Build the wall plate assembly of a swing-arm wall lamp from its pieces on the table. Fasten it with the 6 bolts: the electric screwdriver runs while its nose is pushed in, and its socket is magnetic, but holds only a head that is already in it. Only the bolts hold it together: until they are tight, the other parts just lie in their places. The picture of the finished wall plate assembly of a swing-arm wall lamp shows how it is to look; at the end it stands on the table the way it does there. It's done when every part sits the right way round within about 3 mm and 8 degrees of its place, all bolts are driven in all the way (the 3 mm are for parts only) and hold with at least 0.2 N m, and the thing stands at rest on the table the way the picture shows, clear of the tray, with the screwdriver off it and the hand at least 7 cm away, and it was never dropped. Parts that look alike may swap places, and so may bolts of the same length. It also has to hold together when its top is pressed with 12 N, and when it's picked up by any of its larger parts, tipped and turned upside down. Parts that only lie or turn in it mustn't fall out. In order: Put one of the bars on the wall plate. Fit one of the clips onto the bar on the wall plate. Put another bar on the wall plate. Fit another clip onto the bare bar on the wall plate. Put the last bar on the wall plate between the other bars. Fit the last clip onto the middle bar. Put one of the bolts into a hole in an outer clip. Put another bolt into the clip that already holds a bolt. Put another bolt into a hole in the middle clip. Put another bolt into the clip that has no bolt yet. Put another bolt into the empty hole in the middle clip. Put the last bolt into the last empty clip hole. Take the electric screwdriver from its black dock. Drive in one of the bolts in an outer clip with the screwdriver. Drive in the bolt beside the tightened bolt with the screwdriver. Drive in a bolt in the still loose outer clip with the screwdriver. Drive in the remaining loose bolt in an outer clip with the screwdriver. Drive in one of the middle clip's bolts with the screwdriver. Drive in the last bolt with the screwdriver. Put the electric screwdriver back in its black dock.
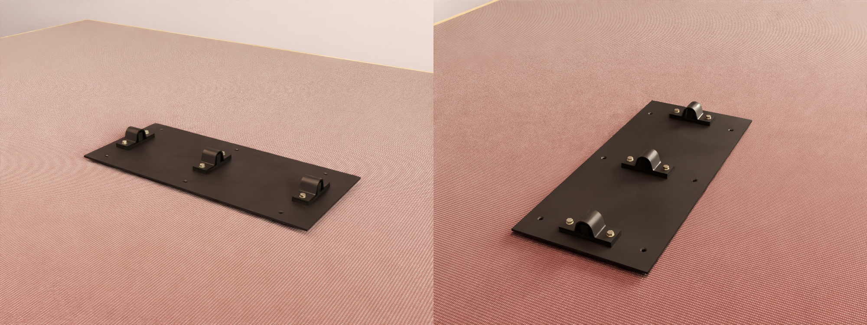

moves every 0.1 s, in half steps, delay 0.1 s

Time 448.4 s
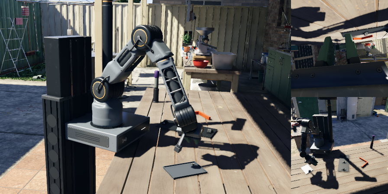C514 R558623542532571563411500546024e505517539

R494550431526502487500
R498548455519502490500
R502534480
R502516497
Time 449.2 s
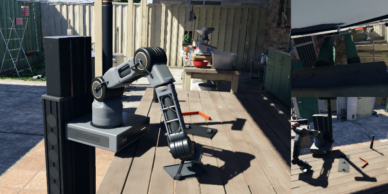C514 R557635527539554575411500546024e508535522

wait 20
R500500500500500500493
hold
hold
hold
hold
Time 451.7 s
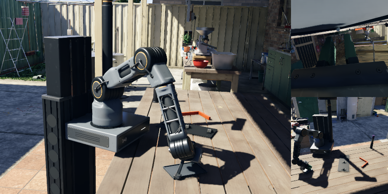C514 R557635527539554575411500546017e508535522

hold
R501502498500504500500
R501514498500516500500
R502522497500522500500
R501520498500516500500
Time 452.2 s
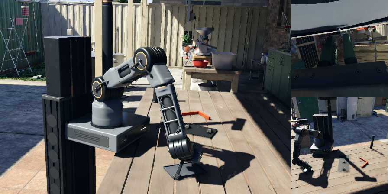C514 R557636527542554573414500550017e508535522

R503512499500508500500
R502508501
R499508502499500502492
R499508502
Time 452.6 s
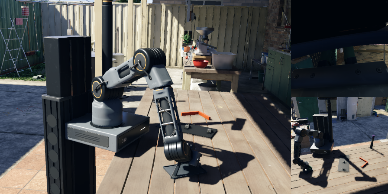C514 R557638526548554569418500557017e508536521

hold
hold
hold
hold
R502508501500500500504
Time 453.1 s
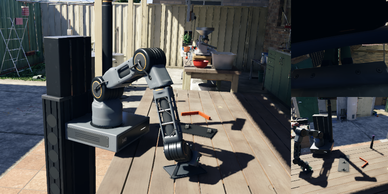C514 R557638526548554569418500557008e508536521

hold
hold
hold
hold
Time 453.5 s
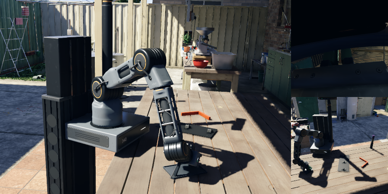C514 R557638526548553570418500557012e508536521

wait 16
R501508503499500502488
hold
hold
R499508502
hold
hold
hold
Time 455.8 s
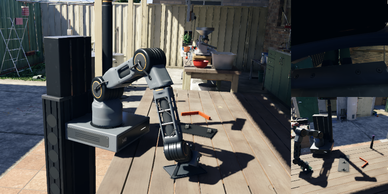C514 R557638527548553569418500557006e508536521

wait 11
R502502501
R502490504496500502500
R506468513494498503500
R513448526488496505500
R523448548482494508500
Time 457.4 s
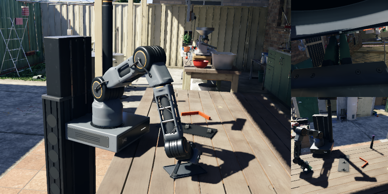C514 R558635528547556568418500557006e507533523

R531456569475492511500
R533466586474492513500
R532472593474492513500
R527478597475494511500
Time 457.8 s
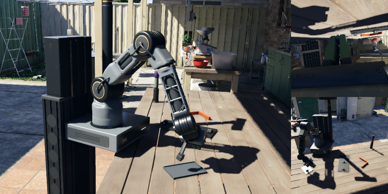C514 R564625541540569560415503552006e508520538

R523480599476494509500
R520484602476494509500
R515486601478492510500
R510488603478492510500
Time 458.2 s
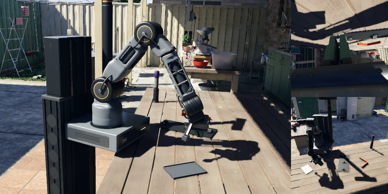C514 R569621562532582548412506548006e507512556

R505488602478494510500
R498488603478494510500
R494490603478494510500
R489494602478494510500
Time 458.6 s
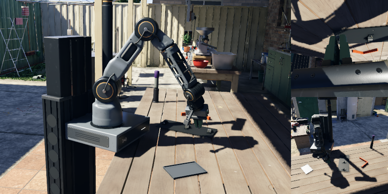C514 R570618584524591534410508542006e505508570

R486498600478494510500
R479500599478494510500
R474500596478494510500
R468500595478494510500
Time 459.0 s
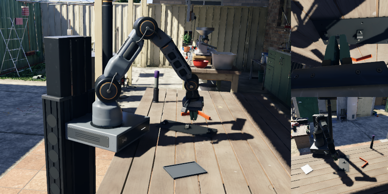C514 R567618606516597520407508536006e503508582

R461502595478494510500
R456506592478494510500
R452506590478494510500
R447510587477494512500
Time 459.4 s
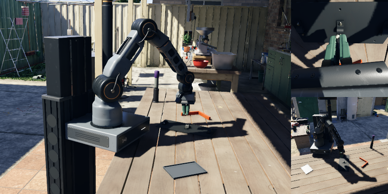C514 R559618626508600505405507530006e502510594

R443514582477494512500
R440520579475492511500
R442526575475492511500
R452538558478494510500
